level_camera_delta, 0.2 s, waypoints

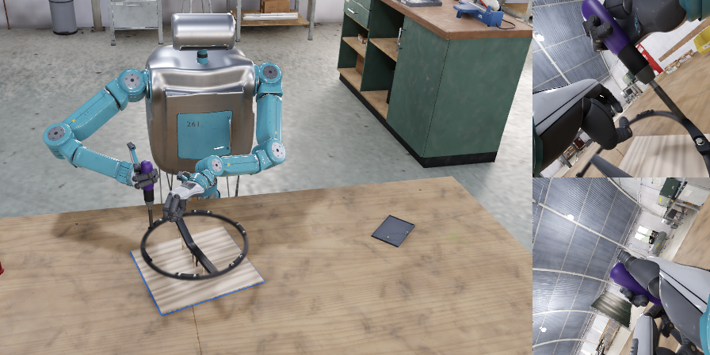R -245 796 1308, 88 -41 -25, -30 -5 -95, 0, tips 67 95 78, 21 31 75, 5 28 63. L -230 943 1272, -29 76 -58, 28 64 71, 3, tips 17 -34 107, 18 -61 108, 6 -44 74. Base. Camera 1093, 3 52 85, 100 -5 0

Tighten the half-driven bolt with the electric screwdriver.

R500506500500500500500t497500502i501500490m501505494 L500500500500500500501t500500500m499500501 B500500500
